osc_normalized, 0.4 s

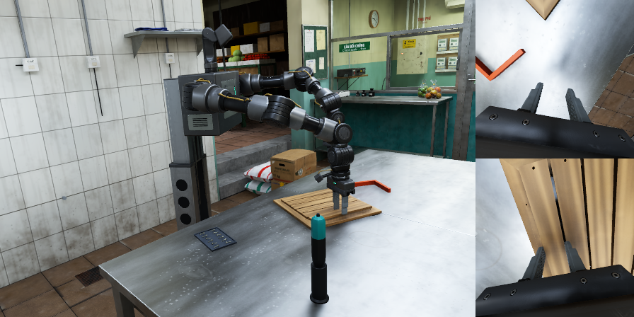R 640 -314 38, 0 0 -100, -60 80 0, 38. L 607 126 106, 0 -1 -100, -92 40 0, 45. Base. Camera 664 -1615 588, -29 92 -25, 96 29 -7

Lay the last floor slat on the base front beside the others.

[-0.006, 0.001, -0.009, 0.000, 0.000, 0.000, 0.41, 0.000, 0.000, 0.000, 0.000, 0.000, 0.000, 0.18, 0.000, 0.000, 0.000]
